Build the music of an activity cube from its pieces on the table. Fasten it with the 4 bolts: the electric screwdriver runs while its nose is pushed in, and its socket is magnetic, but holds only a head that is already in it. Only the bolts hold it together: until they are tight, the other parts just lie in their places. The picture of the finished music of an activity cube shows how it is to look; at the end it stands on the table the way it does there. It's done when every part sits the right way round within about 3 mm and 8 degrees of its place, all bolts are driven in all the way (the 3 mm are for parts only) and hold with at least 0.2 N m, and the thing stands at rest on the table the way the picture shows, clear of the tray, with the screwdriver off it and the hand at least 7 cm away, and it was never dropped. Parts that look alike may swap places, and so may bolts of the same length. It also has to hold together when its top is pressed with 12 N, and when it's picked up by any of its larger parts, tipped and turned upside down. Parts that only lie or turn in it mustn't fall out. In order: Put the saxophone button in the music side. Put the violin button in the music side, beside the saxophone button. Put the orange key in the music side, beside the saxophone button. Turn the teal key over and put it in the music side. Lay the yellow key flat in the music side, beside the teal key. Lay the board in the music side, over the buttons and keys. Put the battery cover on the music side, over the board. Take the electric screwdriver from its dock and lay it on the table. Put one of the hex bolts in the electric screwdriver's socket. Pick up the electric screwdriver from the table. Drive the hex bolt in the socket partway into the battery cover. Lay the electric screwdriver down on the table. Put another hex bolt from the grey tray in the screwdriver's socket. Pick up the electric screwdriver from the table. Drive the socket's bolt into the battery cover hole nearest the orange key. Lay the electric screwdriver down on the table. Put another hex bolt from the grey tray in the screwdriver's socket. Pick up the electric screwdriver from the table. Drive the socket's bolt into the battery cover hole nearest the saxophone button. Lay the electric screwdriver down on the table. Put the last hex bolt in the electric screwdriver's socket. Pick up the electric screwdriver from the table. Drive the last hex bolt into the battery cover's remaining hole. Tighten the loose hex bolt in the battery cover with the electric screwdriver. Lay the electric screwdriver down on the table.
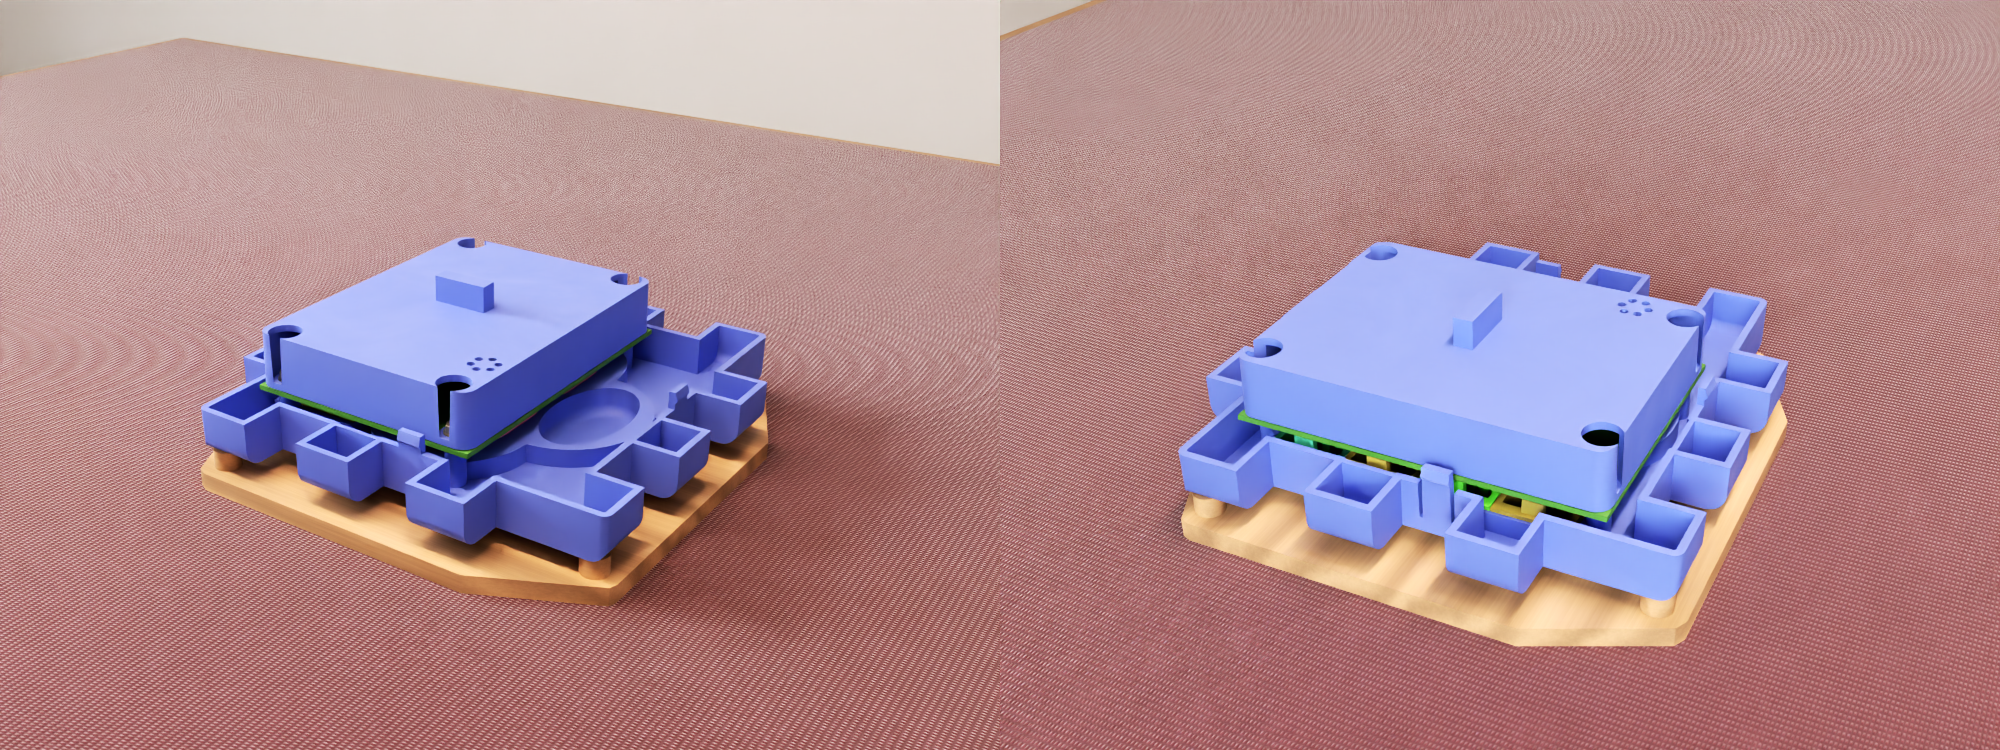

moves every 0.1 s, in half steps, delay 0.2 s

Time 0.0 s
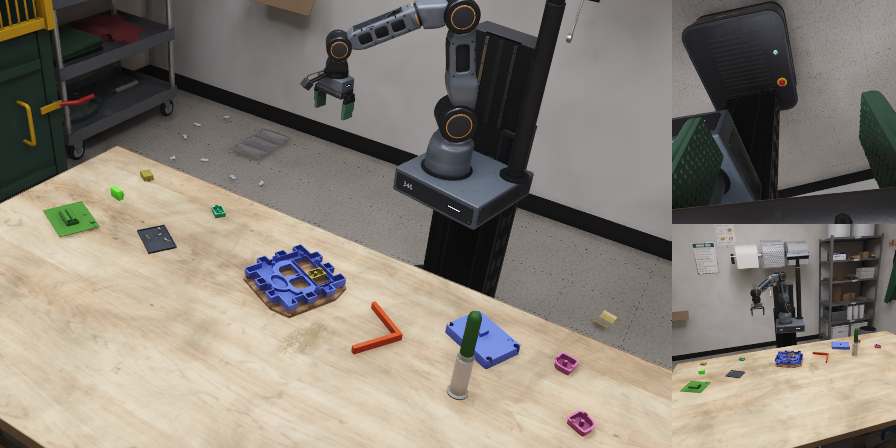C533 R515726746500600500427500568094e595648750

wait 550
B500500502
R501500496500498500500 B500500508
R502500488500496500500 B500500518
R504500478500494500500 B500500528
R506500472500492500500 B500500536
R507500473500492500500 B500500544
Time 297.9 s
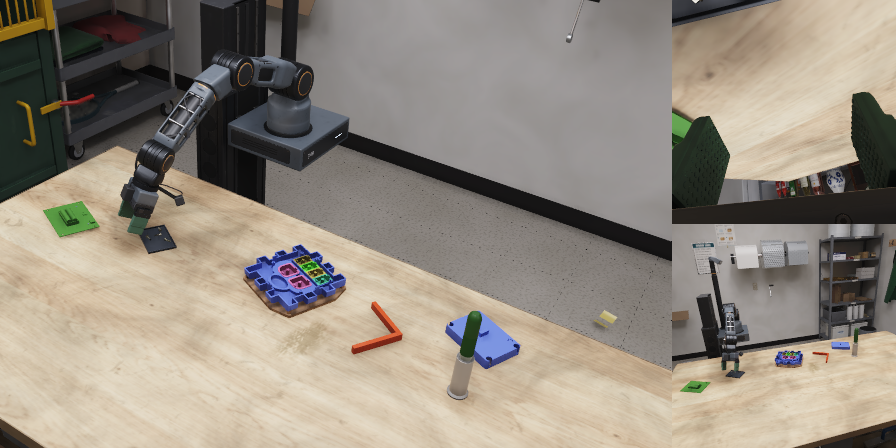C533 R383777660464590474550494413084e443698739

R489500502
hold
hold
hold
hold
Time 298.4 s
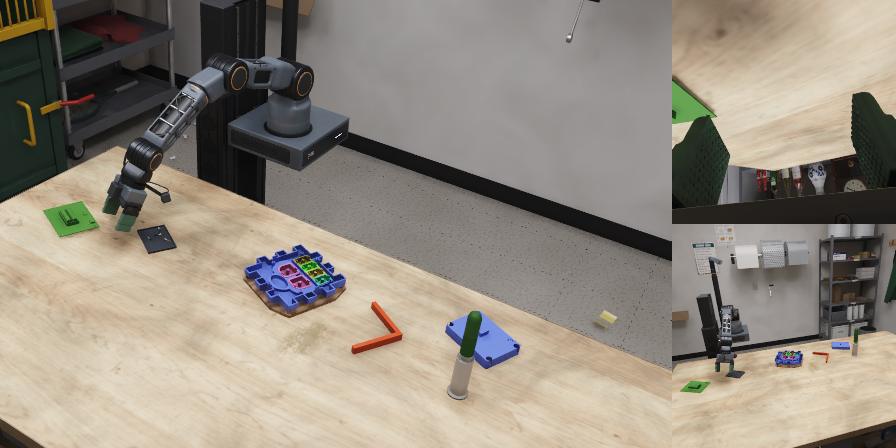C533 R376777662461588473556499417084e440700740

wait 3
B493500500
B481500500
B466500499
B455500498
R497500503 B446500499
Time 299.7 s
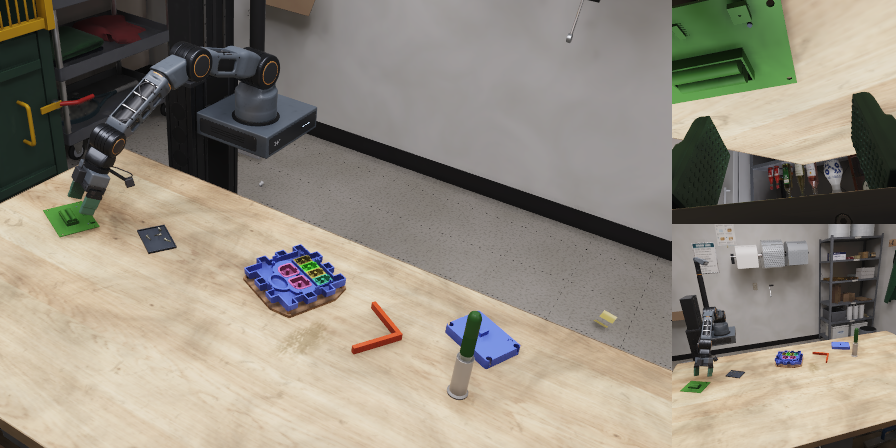C533 R345777680461588473556499417084e412700756

B474500500
hold
hold
R505500498
hold
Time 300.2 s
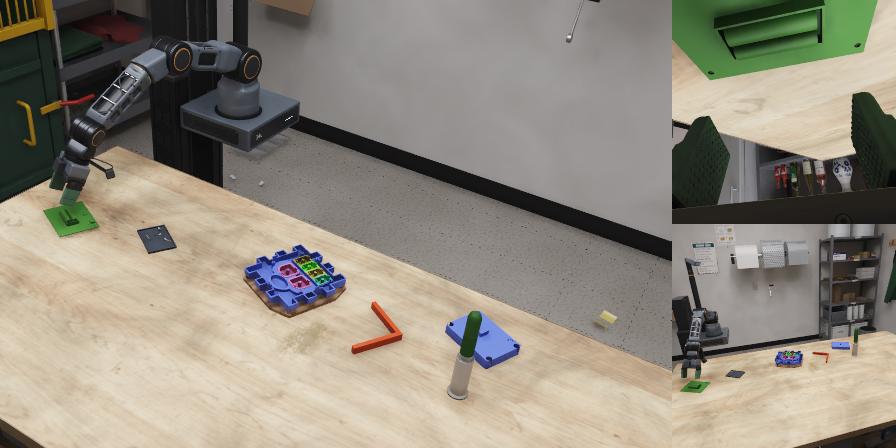C533 R333776687462588473556499417084e397700765

R500500500
hold
hold
R499500502
hold
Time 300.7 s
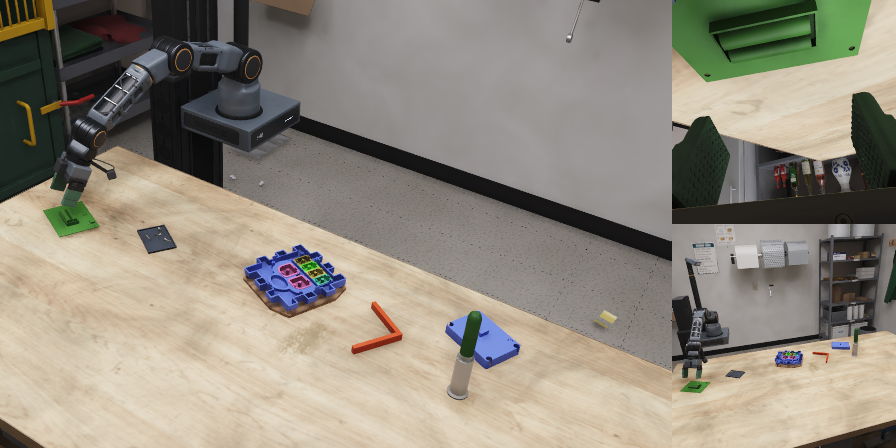C533 R334776687461588473556499417084e397700765

R497500501
R500500500
hold
hold
hold
hold
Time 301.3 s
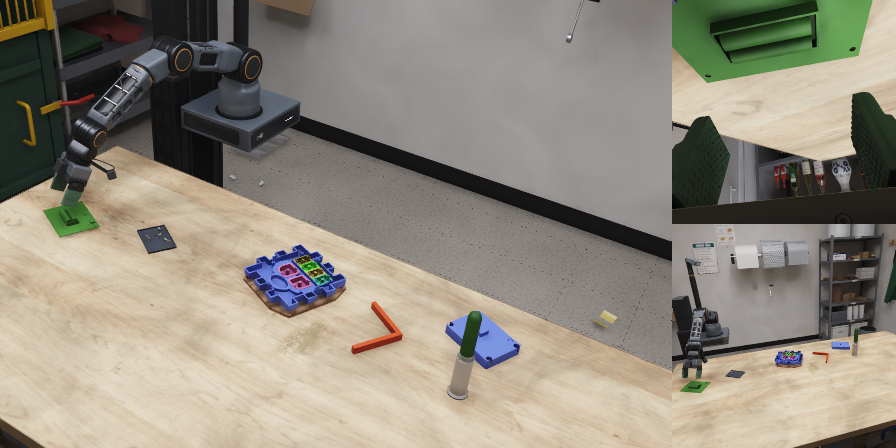C533 R334777687461588473556499417084e398700765

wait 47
R500504500
R499512502
R499522502
R497532503
R497538503
R497540501502500501500
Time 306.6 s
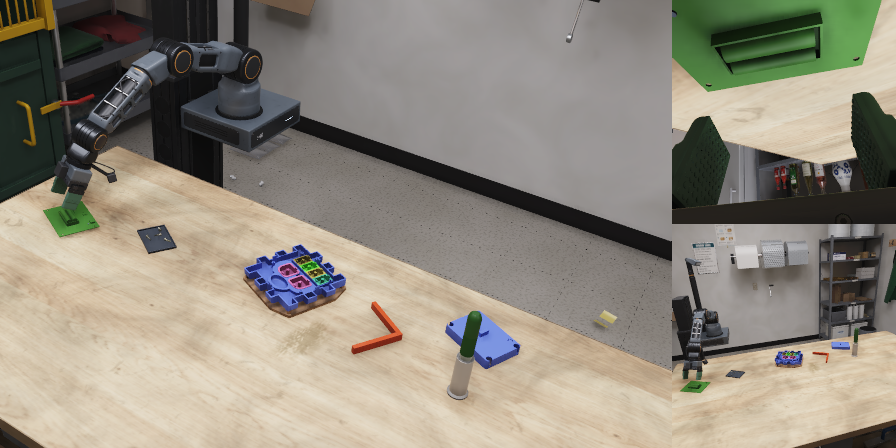C533 R334780687461588473556499417084e397701765

R498534499
R500530500
R499524502
R499520502
R500514500
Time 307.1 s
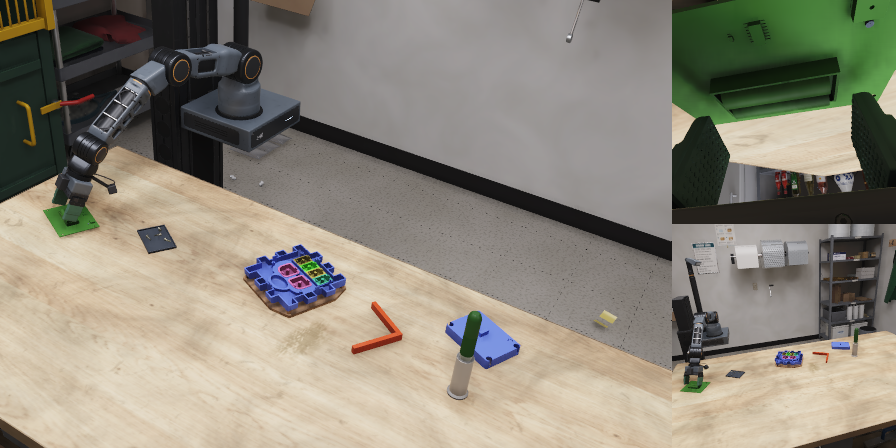C533 R333789688461588474556500417084e396707763

R502508501
R502504501
R500502500
hold
R500500500500500500460
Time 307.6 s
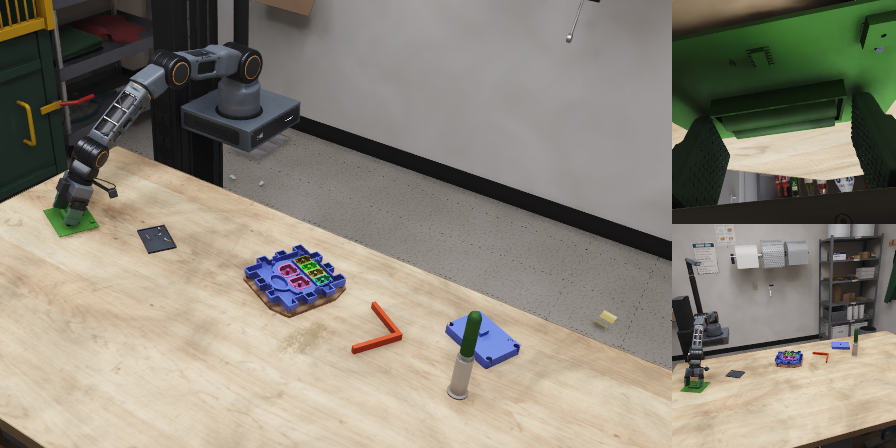C533 R333792688461588474556500417084e396709763

R500498500500500500460
R500500500500500500460
R500500500
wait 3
R500500500500500500460
R500500500500500500460
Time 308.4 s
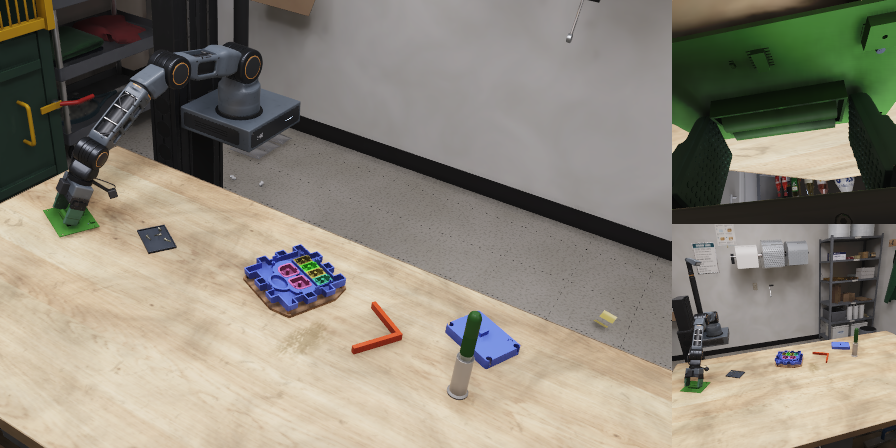C533 R333792688461588474556500417076e396710763

R500500500500500500490
R500500500500500500490
R500500500500500500490
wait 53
R500496500
R500492500
R500484500
R500478500
R501474503499506497500
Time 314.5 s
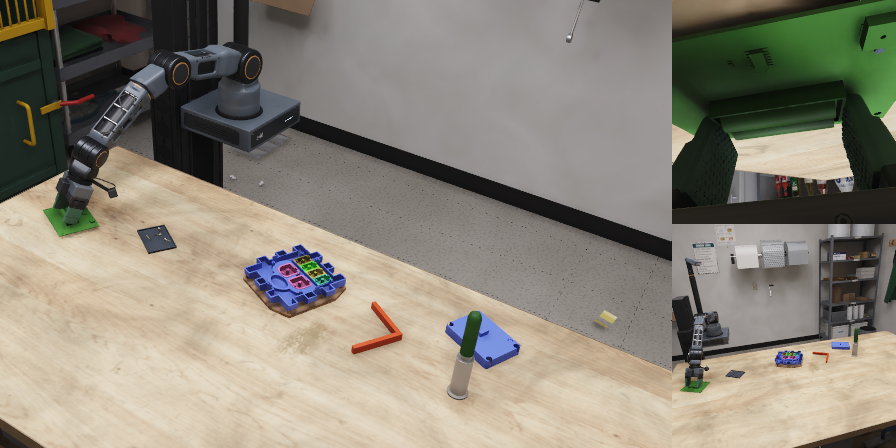C533 R333792688461588474556500417072e396709763

R504474506498514495500
R509478512495526490500
R511484517495538483500
R514490522495550479500
R517492525493560476500
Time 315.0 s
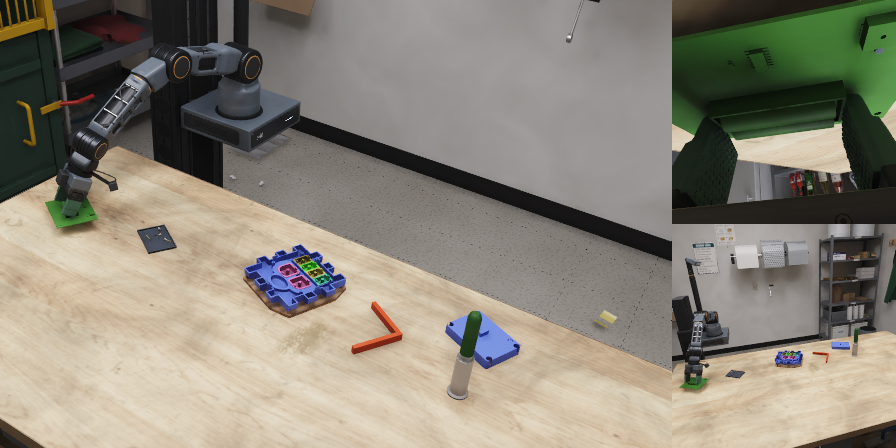C533 R334786689462589476547496412072e396704764

R518492528493564478500
R516492527495564479500
R516494527497562480500
R517494525497564480500
R518494528498564480500
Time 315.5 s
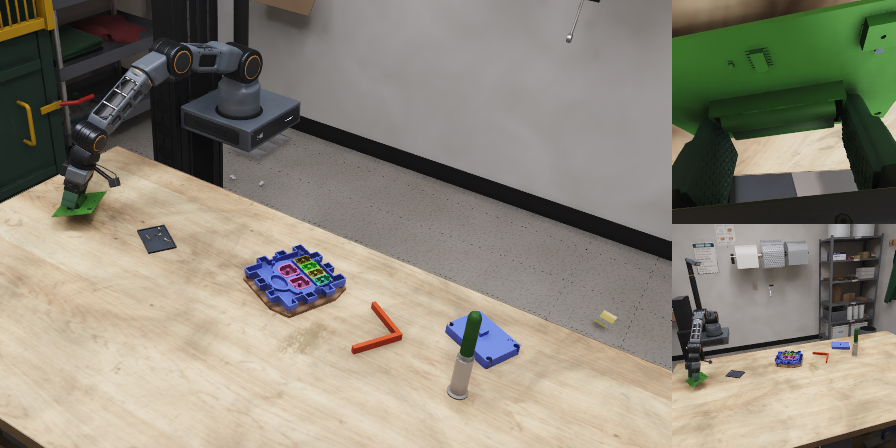C533 R338784695470595487499486401072e397701765

R518492528500564483500
R518492528502564484500
R516494527503564484500
R516494527505564487500
R518494526507564487500
